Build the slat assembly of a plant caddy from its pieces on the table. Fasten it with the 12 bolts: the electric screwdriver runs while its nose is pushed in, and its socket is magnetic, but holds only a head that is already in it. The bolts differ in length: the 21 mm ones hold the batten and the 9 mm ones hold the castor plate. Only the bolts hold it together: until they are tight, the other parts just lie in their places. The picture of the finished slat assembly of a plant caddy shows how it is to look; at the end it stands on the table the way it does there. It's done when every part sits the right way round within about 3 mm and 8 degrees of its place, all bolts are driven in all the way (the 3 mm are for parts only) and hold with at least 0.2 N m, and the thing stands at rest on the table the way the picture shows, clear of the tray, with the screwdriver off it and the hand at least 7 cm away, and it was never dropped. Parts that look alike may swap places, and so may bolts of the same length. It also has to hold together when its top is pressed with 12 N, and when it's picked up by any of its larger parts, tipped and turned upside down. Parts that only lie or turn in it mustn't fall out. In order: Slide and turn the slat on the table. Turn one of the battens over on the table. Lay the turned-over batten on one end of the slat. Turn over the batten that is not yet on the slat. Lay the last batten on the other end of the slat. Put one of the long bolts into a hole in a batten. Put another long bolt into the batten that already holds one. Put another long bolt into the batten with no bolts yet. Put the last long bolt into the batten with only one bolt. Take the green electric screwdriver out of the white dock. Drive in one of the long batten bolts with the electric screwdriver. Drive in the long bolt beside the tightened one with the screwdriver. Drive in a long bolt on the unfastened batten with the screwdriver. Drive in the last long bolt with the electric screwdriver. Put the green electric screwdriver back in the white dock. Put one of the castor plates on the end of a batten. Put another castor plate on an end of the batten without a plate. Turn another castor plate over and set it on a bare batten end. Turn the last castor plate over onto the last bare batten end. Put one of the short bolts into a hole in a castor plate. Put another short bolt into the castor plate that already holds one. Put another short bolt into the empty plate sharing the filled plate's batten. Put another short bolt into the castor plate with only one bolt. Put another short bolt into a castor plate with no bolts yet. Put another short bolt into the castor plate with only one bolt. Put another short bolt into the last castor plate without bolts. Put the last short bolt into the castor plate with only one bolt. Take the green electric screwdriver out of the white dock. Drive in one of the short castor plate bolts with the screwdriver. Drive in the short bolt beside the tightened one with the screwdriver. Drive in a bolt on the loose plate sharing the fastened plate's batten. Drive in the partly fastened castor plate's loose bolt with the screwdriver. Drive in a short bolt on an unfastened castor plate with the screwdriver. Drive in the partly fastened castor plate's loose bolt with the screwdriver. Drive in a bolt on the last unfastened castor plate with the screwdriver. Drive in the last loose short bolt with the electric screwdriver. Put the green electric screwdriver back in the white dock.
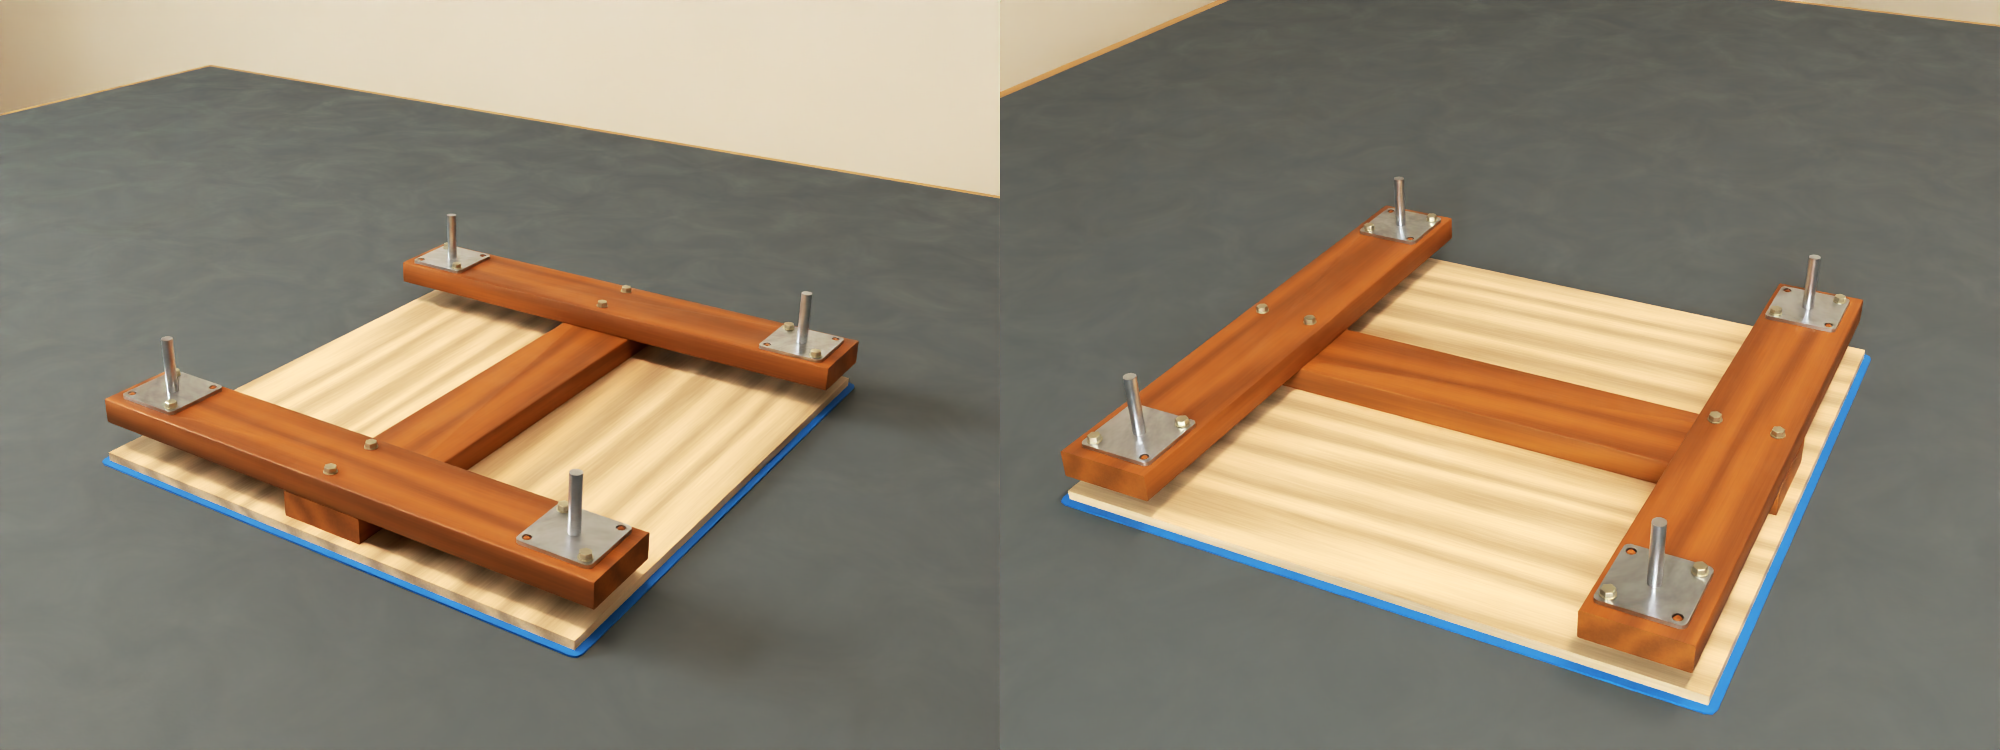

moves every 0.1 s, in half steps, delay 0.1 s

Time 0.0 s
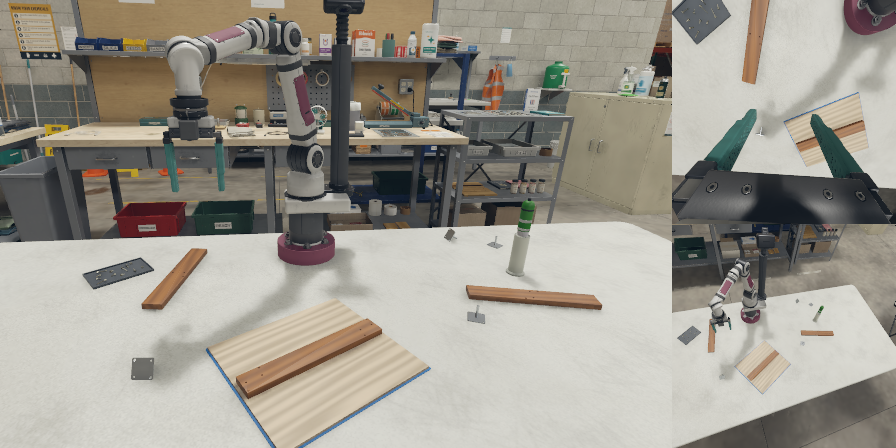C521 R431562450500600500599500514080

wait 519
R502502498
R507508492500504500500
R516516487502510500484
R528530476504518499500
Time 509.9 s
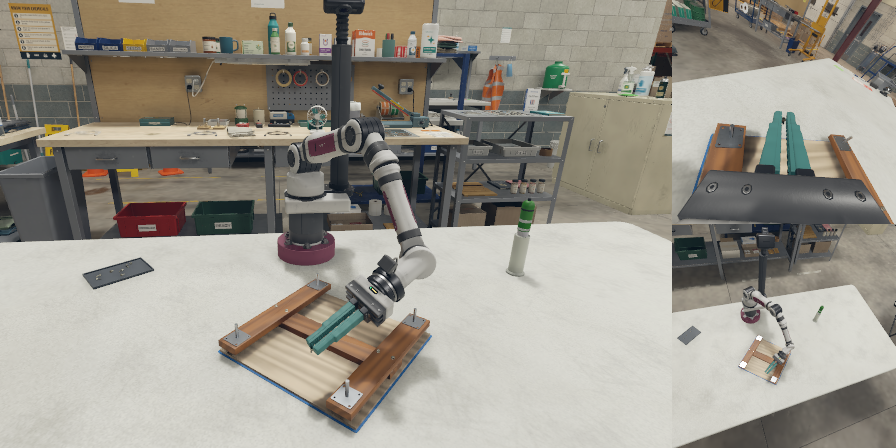C521 R495606382425533443434473570006

R565506468470508486500
R552516477477506486500
R538524484483504487500
R523530491488502492500
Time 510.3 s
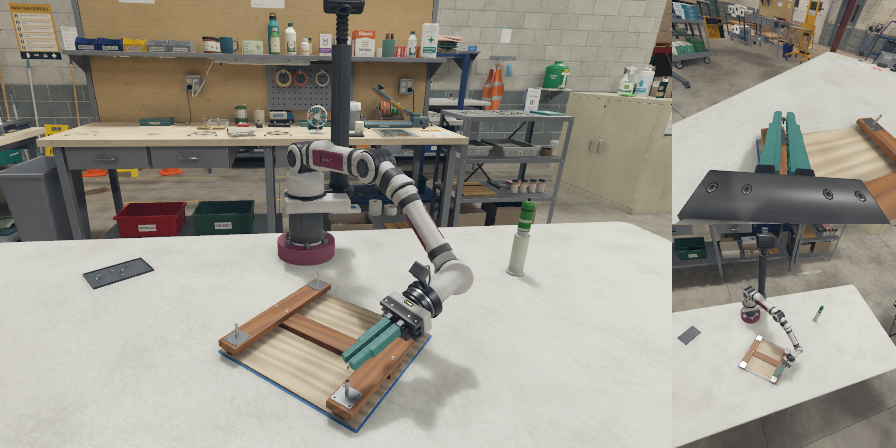C521 R509608376424530442439495579006

R511534496493500497500
R504532497
R502526500
R500518500
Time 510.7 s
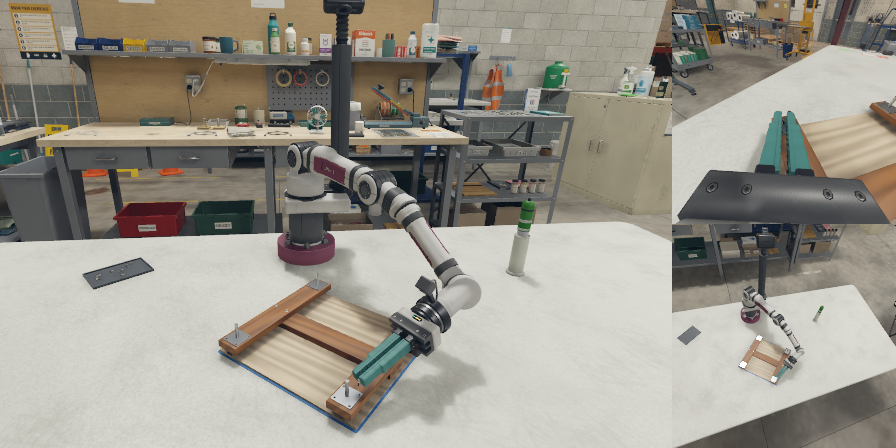C521 R512615375424529442439502580006

R500512500
hold
hold
hold
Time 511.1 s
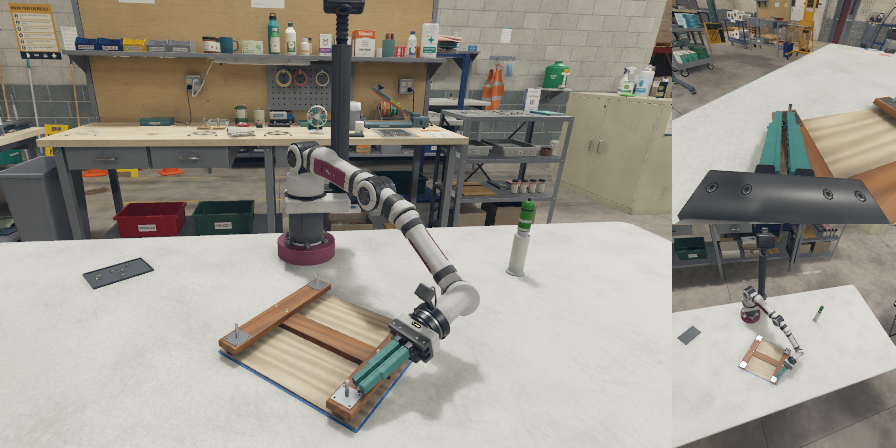C521 R512617375424529441439502579006

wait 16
R500502502
R500506502
R502508500
R502508498
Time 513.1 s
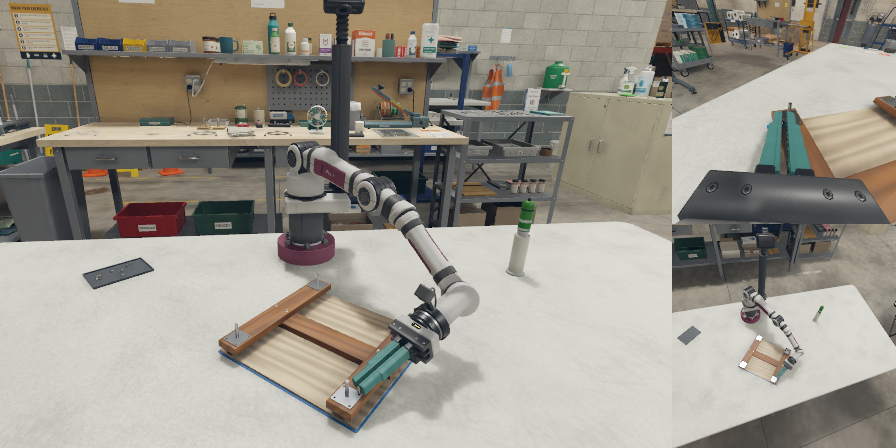C521 R512618375424529441439502579006

hold
hold
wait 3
R500504500
hold
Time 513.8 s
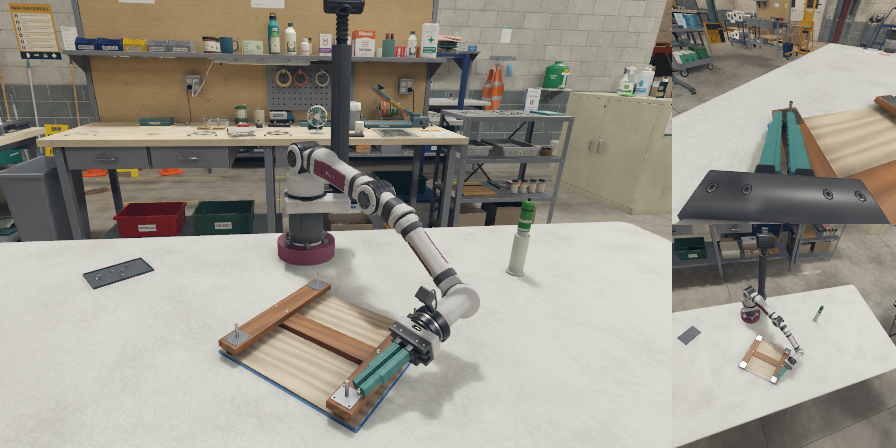C521 R512619375424529442439502580006

R500502500
hold
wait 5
R500500500500500500514
R500500500500500500504
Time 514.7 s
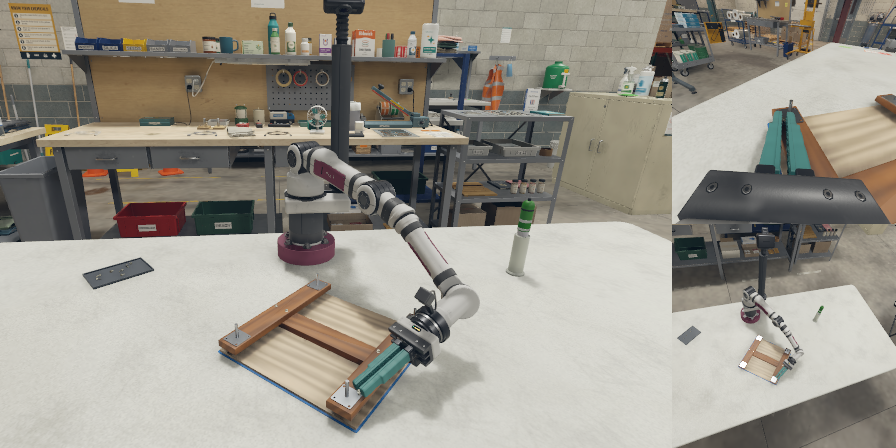C521 R512619375424529441439502579006

hold
hold
hold
hold
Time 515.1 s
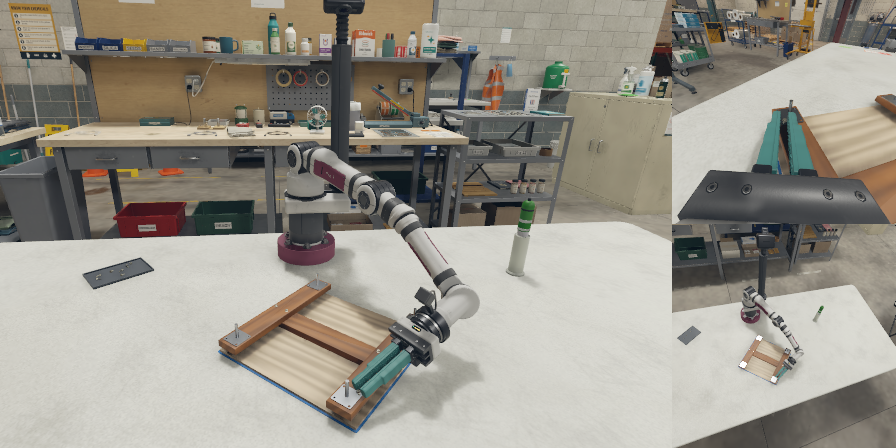C521 R512619375424529441439502579010

hold
hold
hold
hold
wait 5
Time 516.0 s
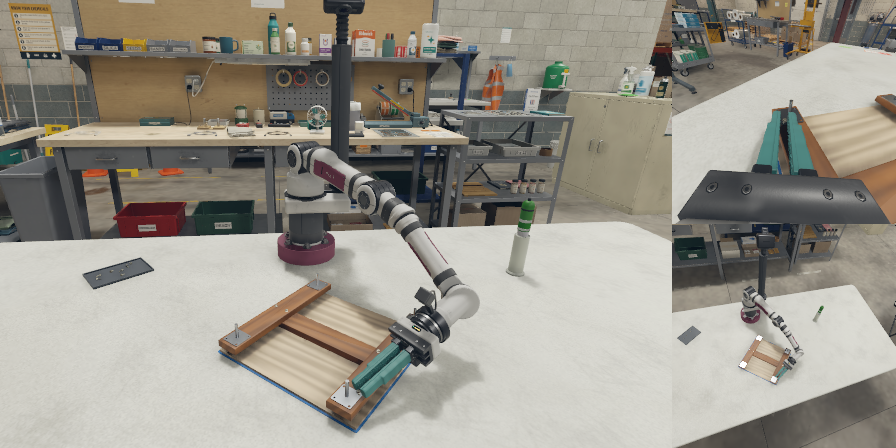C521 R512619375424529441439502579010

hold
hold
hold
hold
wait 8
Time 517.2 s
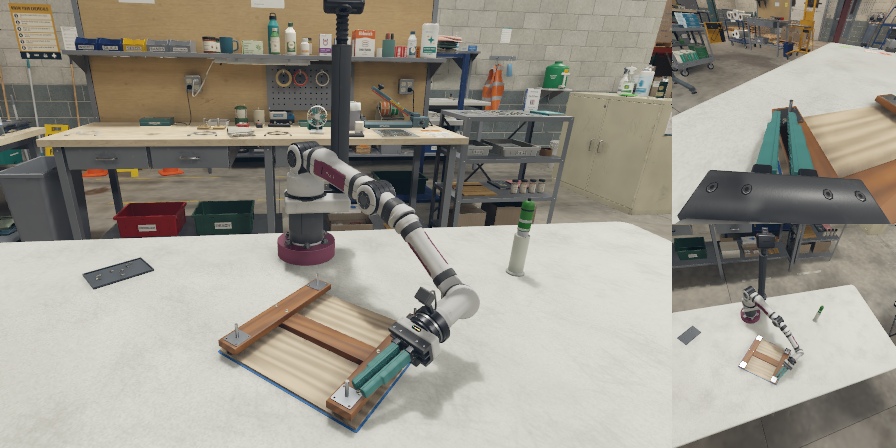C521 R512619375424529441439502579010

hold
hold
hold
hold
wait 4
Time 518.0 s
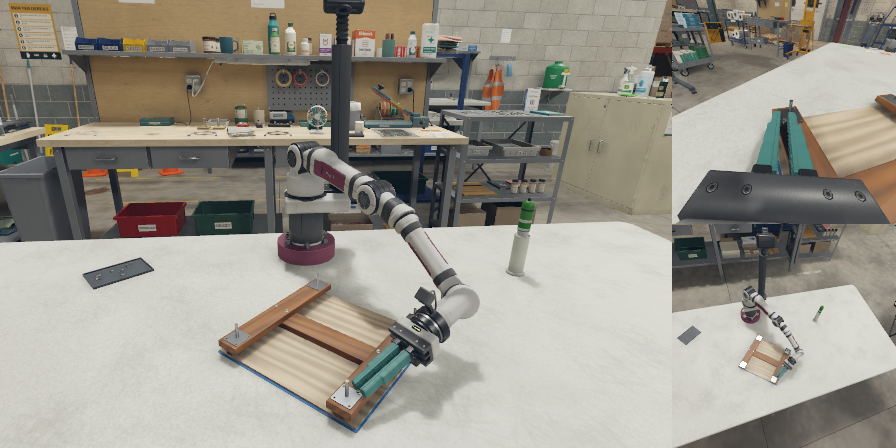C521 R512619375424529441439502579010

hold
hold
hold
hold
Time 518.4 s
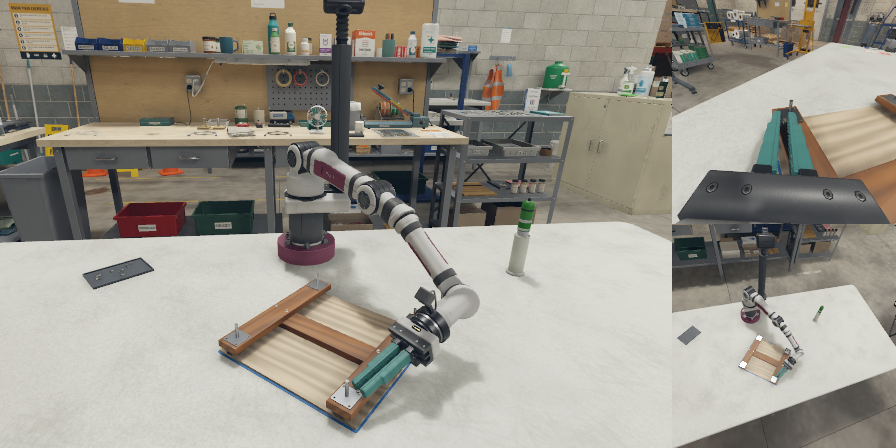C521 R512619375424529441439502579010

hold
hold
hold
hold
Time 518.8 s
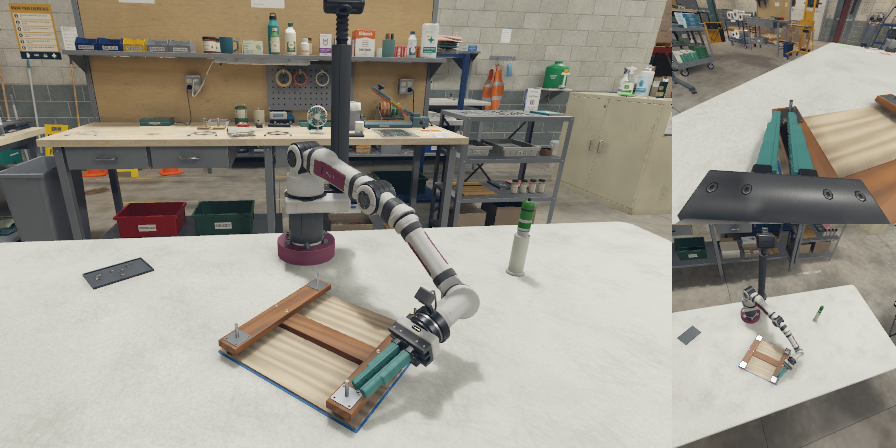C521 R512619375424529441439502579010

hold
hold
hold
hold
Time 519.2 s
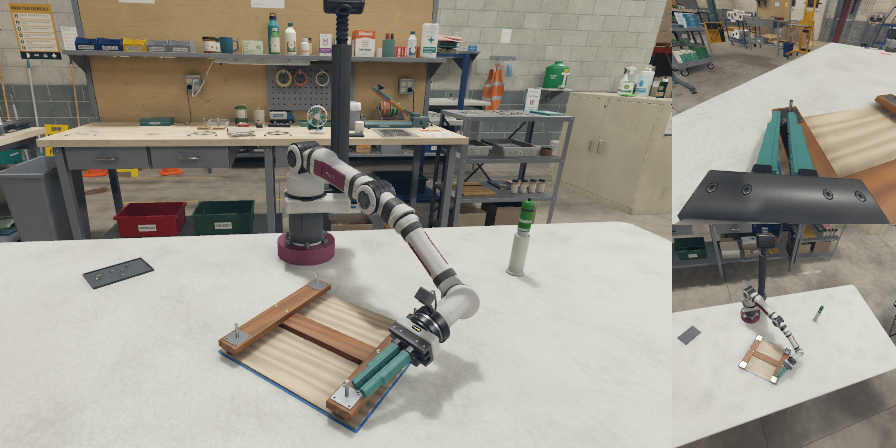C521 R512619375424529441439502579010

hold
hold
hold
hold
hold
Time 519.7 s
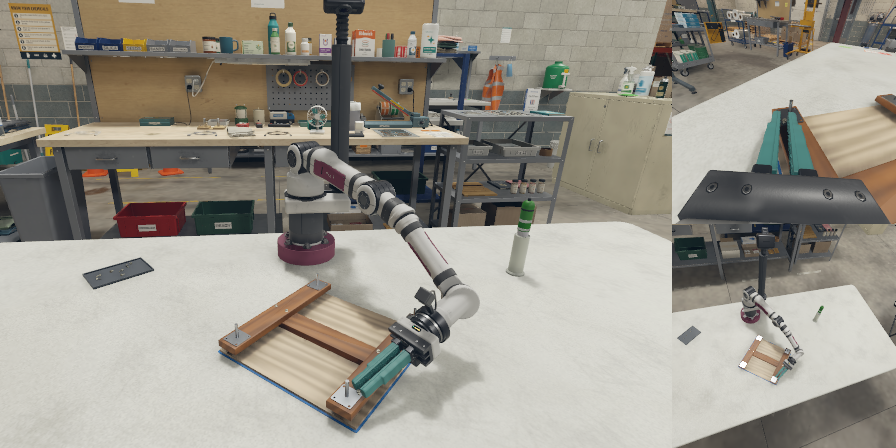C521 R512619375424529441439502579010

hold
hold
hold
hold
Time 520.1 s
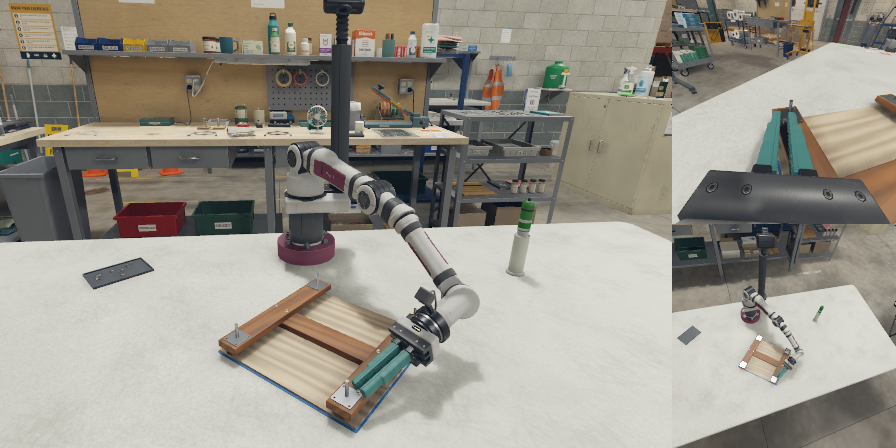C521 R512619375424529441439502579010

hold
hold
hold
hold
hold
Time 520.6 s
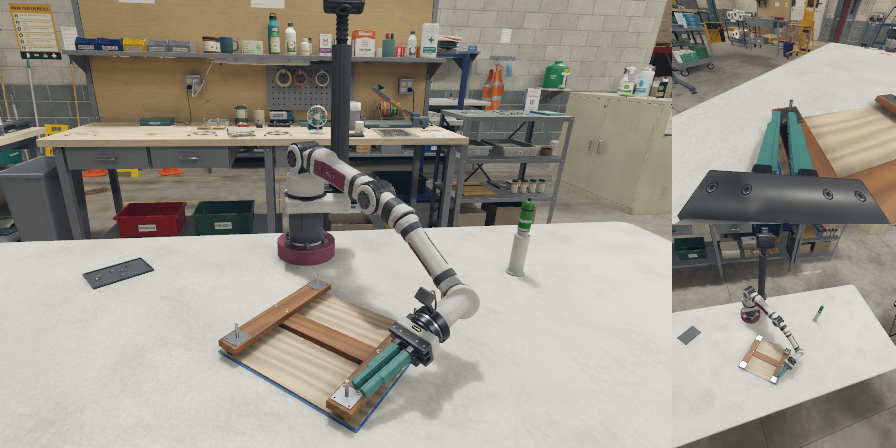C521 R512619375424529441439502579010

hold
hold
hold
hold
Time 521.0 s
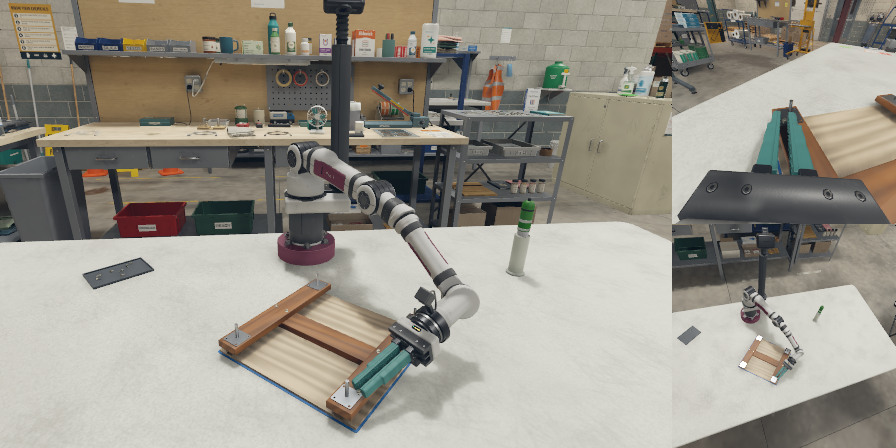C521 R512619375424529441439502579010

hold
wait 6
R500498502
R500496502
R502490502
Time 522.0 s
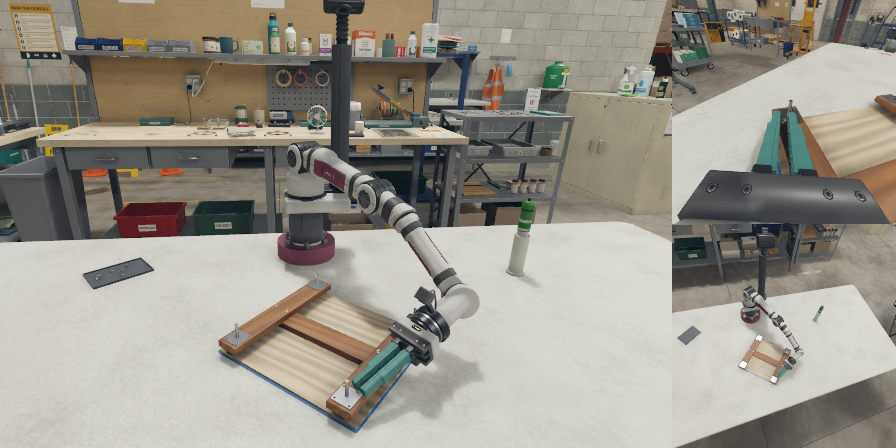C521 R512619375424529441439502579010

R505484503
R505476505
R501470506502500502500
R489468506507498503500
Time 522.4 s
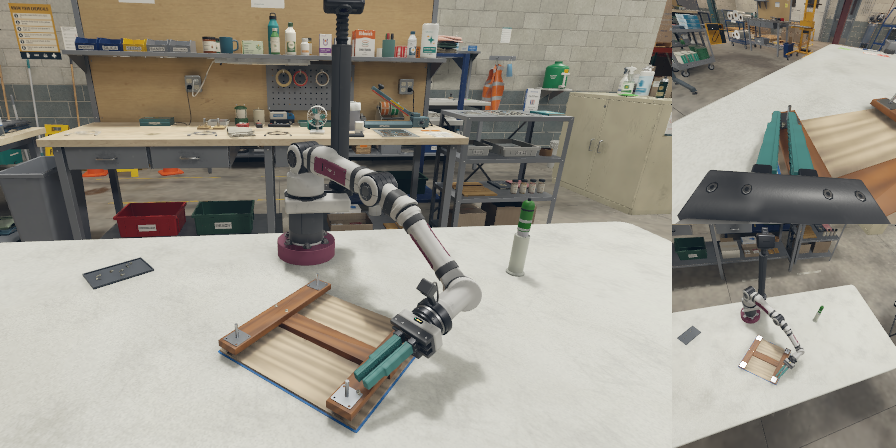C521 R513615376425529441439502579010

R475470507509496506500
R456474515516494509500
R439480523523492512500
R427484530527492511500
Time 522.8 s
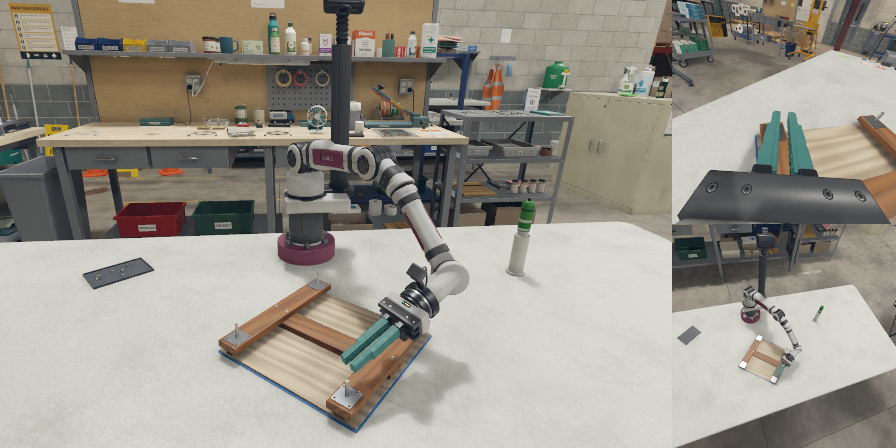C521 R504609379426532441435489575010

R418488536526490507500
R415490542527490503500
R414492549529490500500
R415492553526490499500
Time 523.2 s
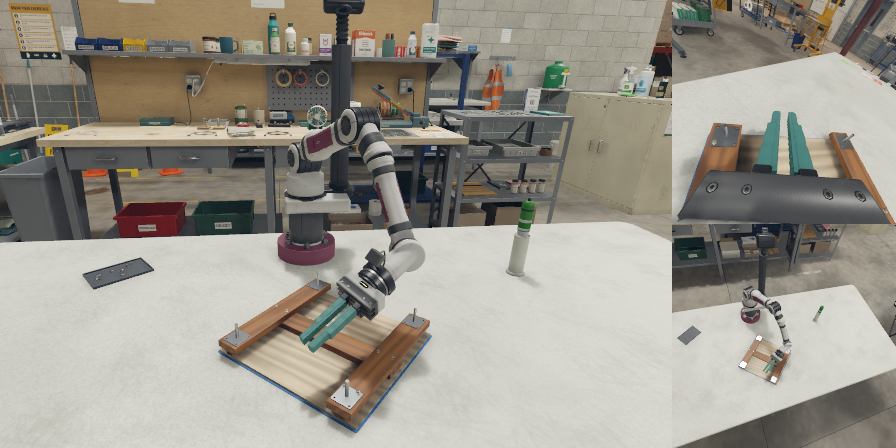C521 R488606387430540441430475566010

R416492556525492495500
R416492558524494489500
R417492562522494487500
R417492562519496486500
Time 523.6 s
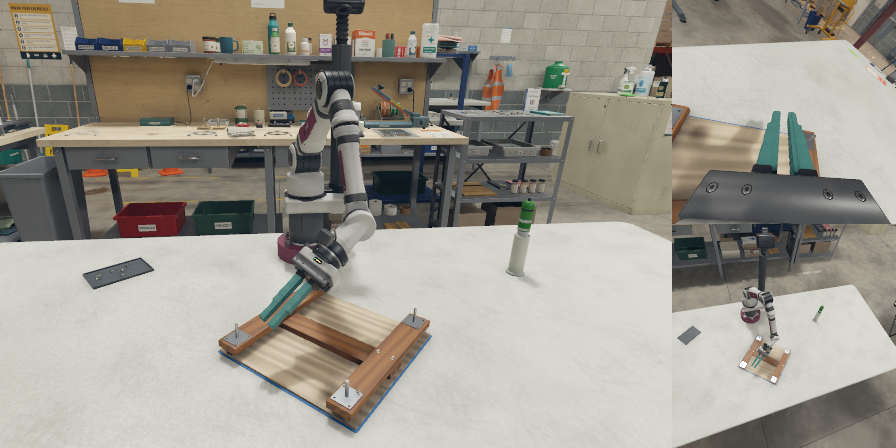C521 R470605399437554444423468555010

R419494562517498482500
R422494565516498480500
R424494567514498479500
R424494567512500477500
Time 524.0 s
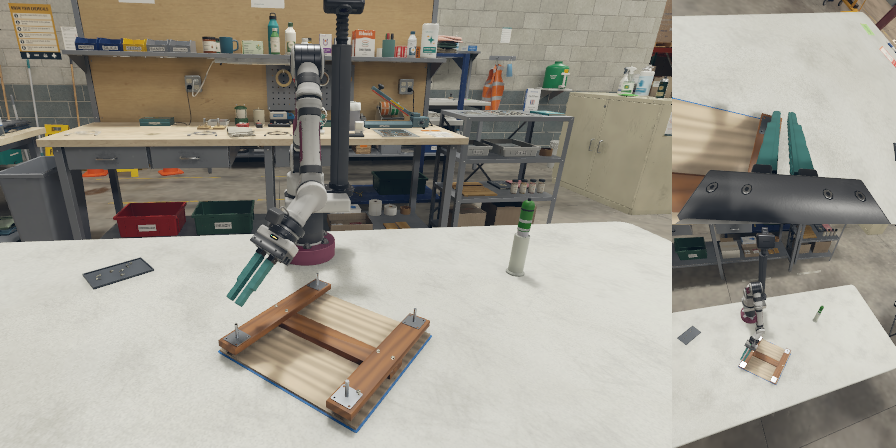C521 R453603413448569449417474549010

R424496565512502477500
R423498563510502478500
R423500563509502476500
R423502561509502476500
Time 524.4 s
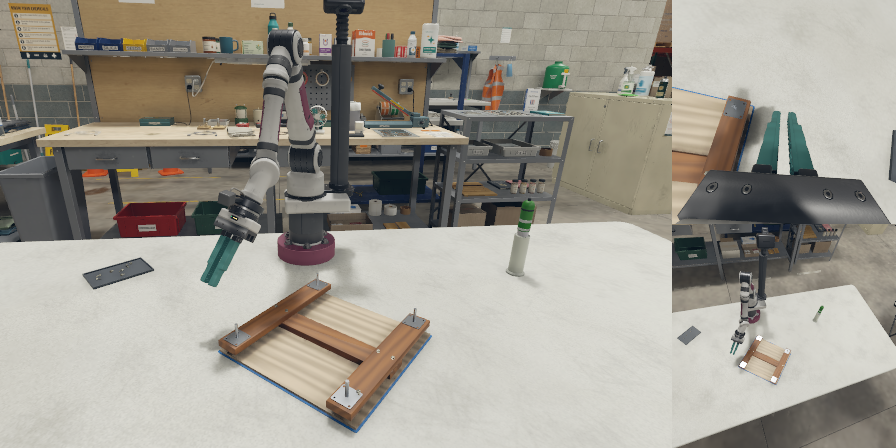C521 R437602427462580454413486547010

R424502557508500480500
R433506549509500484500
R446508536506500489500
R453510530504500491500
